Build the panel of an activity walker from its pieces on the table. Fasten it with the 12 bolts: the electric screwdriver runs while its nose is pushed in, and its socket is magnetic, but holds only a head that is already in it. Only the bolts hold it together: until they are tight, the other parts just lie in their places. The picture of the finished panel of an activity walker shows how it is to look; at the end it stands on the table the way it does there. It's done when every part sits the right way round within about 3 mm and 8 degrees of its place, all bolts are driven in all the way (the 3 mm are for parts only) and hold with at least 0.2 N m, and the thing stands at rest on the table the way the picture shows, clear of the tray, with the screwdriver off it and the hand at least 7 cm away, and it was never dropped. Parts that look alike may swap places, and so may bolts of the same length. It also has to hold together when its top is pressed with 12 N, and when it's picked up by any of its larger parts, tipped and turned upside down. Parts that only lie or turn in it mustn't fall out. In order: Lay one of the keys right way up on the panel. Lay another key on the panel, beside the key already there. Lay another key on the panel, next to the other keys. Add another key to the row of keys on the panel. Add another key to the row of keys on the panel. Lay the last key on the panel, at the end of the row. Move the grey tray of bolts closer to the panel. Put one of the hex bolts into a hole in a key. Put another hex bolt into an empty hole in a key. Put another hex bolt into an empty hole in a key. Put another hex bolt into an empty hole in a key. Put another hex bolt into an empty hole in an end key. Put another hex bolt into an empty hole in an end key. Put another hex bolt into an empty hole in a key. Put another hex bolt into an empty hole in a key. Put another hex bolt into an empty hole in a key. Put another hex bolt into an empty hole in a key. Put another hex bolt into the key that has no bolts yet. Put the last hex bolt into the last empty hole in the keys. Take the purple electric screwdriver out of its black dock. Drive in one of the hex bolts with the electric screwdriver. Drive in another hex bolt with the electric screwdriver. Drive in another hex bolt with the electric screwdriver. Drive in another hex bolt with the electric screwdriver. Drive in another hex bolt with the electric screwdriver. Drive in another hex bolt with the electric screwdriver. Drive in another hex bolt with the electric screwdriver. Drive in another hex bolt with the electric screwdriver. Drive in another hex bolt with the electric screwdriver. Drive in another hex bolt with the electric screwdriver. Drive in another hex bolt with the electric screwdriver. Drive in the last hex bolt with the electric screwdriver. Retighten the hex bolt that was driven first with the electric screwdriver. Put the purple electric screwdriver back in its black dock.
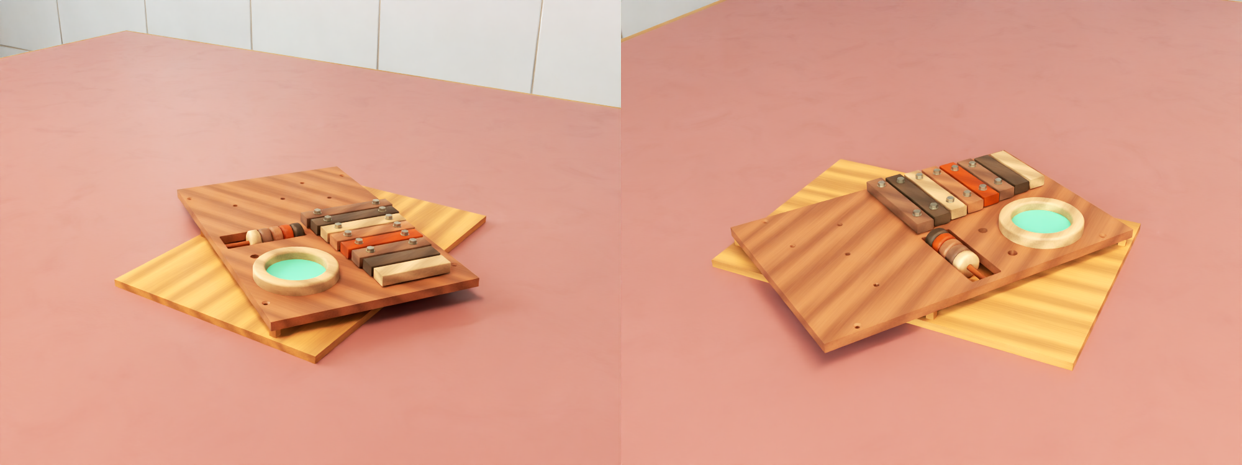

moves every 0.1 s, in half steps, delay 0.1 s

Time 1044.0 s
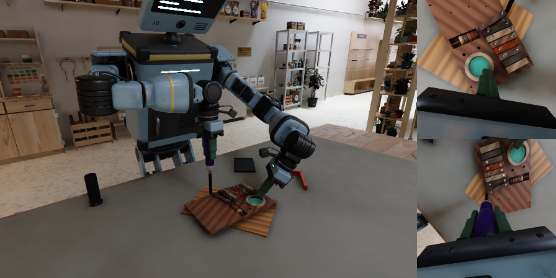C518 R498574434500600500548500413034e429515400 L539607424447584506512500599000e560548496

hold
hold
hold
hold
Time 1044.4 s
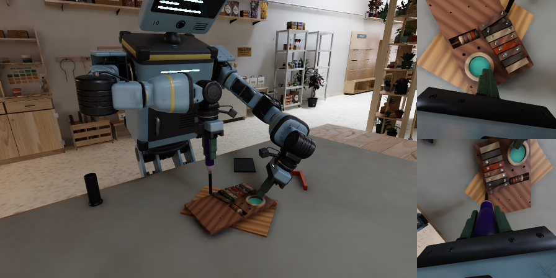C518 R498574434500600500549500413034e429515400 L539607424447584506512500599000e560548496

hold
hold
hold
hold
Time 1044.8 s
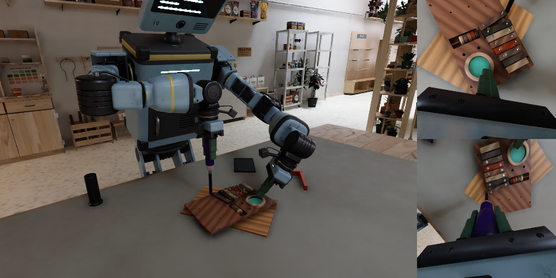C518 R498574434500600500549500413034e429515400 L539607424447584506512500599000e560548496

hold
hold
hold
hold
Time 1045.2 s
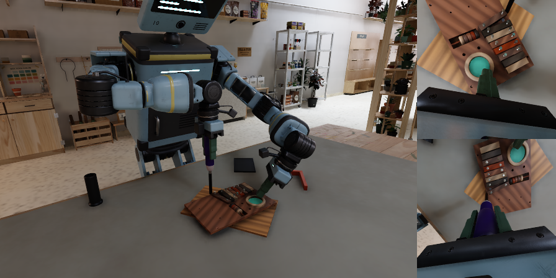C518 R498574434500600500549500413034e429515400 L539607424447584506512500599000e560548496

hold
hold
hold
hold
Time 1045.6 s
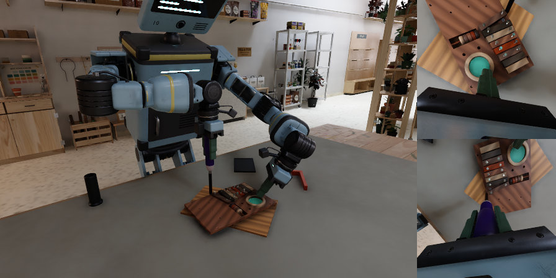C518 R498574434500600500549500413034e429515400 L539607424447584506512500599000e560548496

hold
hold
hold
hold
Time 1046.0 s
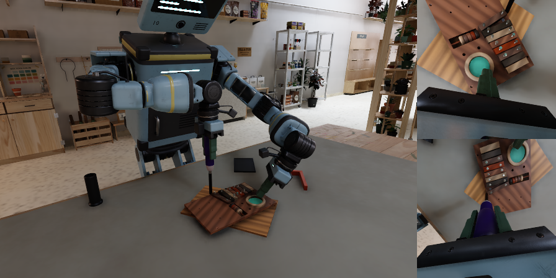C518 R498574434500600500549500413034e429515400 L539607424447584506512500599000e560548496

hold
hold
hold
hold
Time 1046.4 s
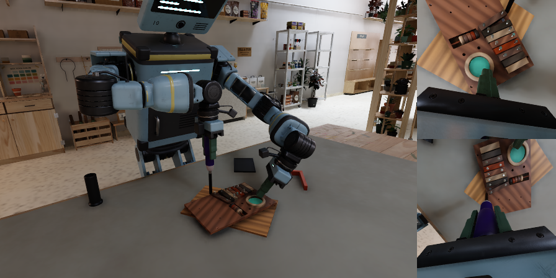C518 R498574434500600500549500413034e429515400 L539607424447584506512500599000e560548496

hold
hold
hold
hold
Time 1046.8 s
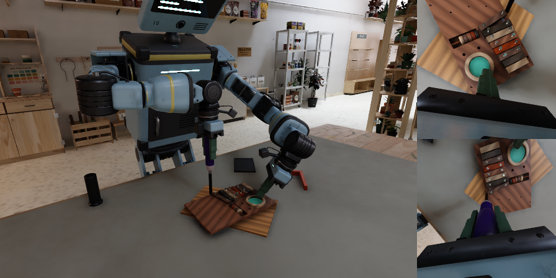C518 R498574434500600500549500413034e429515400 L539607424447584506512500599000e560548496

hold
hold
hold
hold
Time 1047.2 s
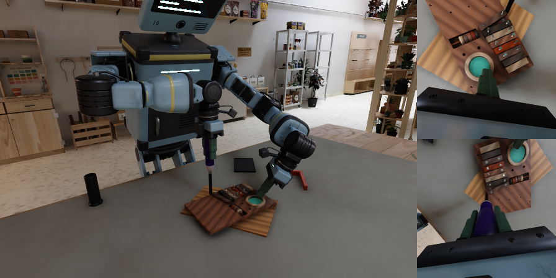C518 R498574434500600500549500413034e429515400 L539607424447584506512500599000e560548496

hold
hold
hold
hold
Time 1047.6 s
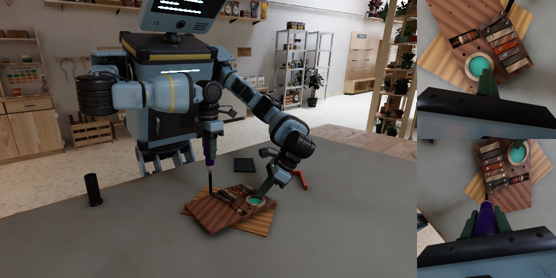C518 R498574434500600500549500413034e429515400 L539607424447584506512500599000e560548496

hold
hold
hold
hold
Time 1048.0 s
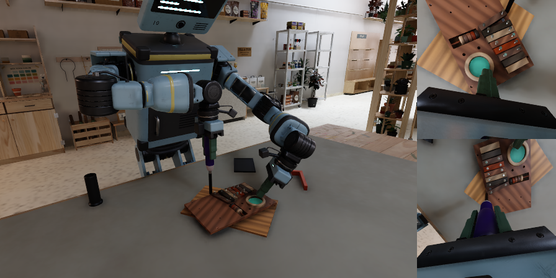C518 R498574434500600500549500413034e429515400 L539607424447584506512500599000e560548496

hold
hold
hold
hold
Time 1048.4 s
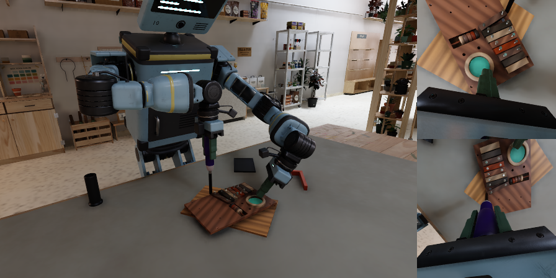C518 R498574434500600500549500413034e429515400 L539607424447584506512500599000e560548496

R505498496
R506498495
R506500495
hold
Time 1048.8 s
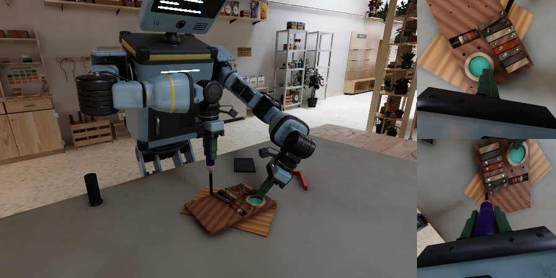C518 R499574434500600500549500413034e429515401 L539607424447584506512500599000e560548496

R502500496
R502498496
hold
hold
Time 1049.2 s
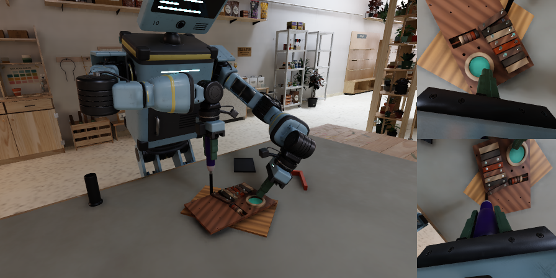C518 R499574433500600501549501413034e429515401 L539607424447585506512500599000e560548496

R503496498
hold
R503496498
hold
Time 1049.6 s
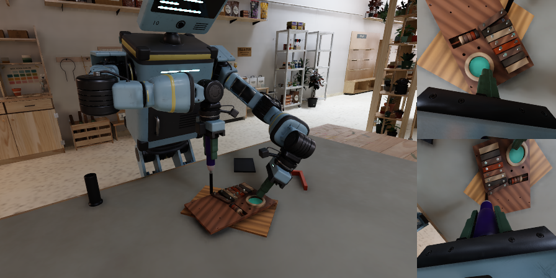C518 R499574433499600501548501413034e430515401 L539607424447585506512500599000e560548496

hold
R503498498
R504498499
hold
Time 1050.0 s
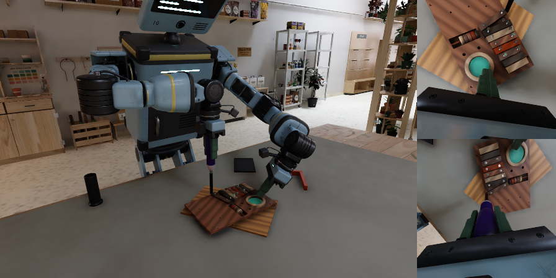C518 R499574433499600501549501413034e430515401 L539607424447585506512500599000e560548496

R506498501
hold
R506498501
L500518503
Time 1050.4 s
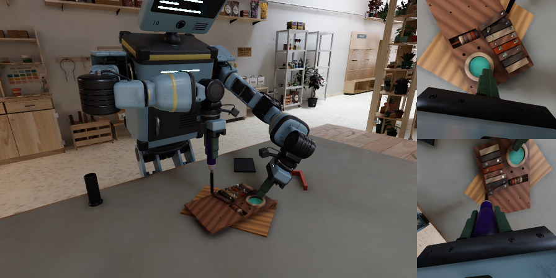C518 R500573434499600501549501413034e431515401 L539607424447585506512500599000e560548496

R504500499
hold
hold
hold
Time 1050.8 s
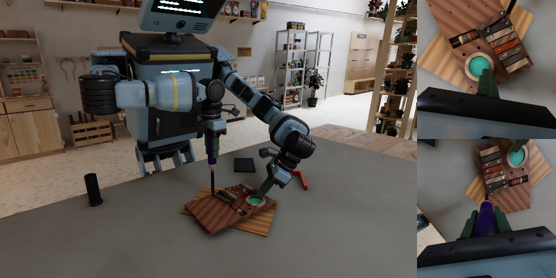C518 R500573434500600501549501413034e431515401 L539607424447585506512500599000e560548496

hold
hold
hold
hold
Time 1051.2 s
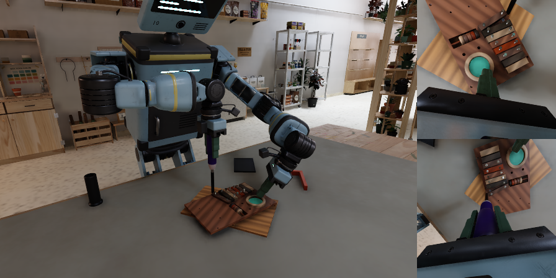C518 R500573434500600501549501413034e431515401 L539607424447585506512500599000e560548496

hold
hold
hold
hold
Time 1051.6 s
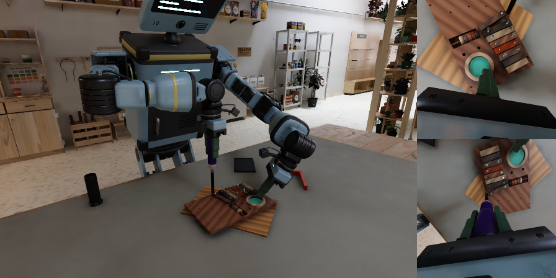C518 R500573434500600501548501413034e431515401 L539607424447585506512500599000e560548496

hold
hold
hold
hold
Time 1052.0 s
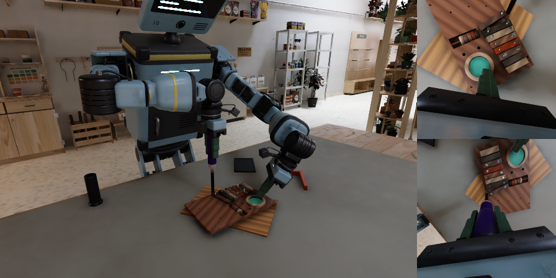C518 R500573434500600501548501413034e431515401 L539607424447585506512500599000e560548496

hold
hold
hold
hold
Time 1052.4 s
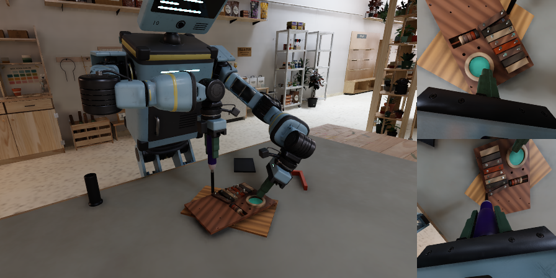C518 R500573434500600501548501413034e431515401 L539607424447585506512500599000e560548496

hold
hold
hold
hold
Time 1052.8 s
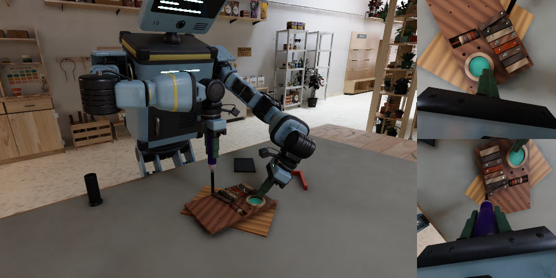C518 R500573434500600501548501413034e431515401 L539607424447585506512500599000e560548496

hold
hold
hold
hold
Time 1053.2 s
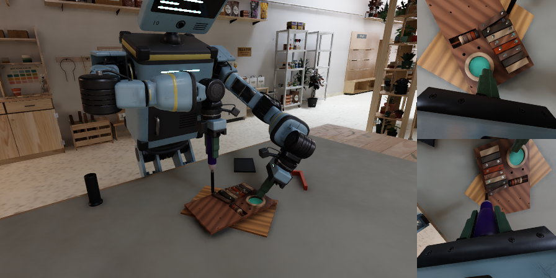C518 R500573434500600501549501413034e431515401 L539607423447585506512500599000e560548496

hold
hold
hold
hold
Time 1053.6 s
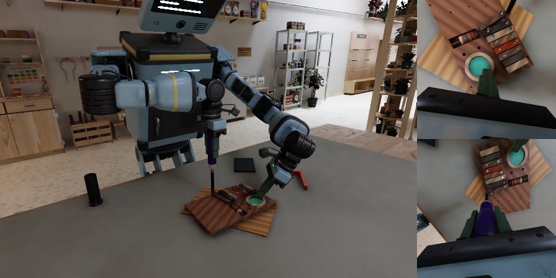C518 R500573434500600501548501413034e431515401 L539607423447585506512500599000e560548496

hold
hold
hold
hold
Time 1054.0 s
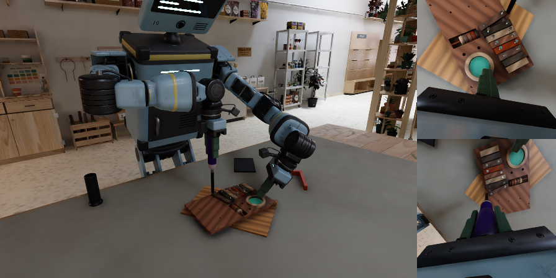C518 R500573434500600501549501413034e431515401 L539607423447585506512500599000e560548496

hold
hold
hold
hold
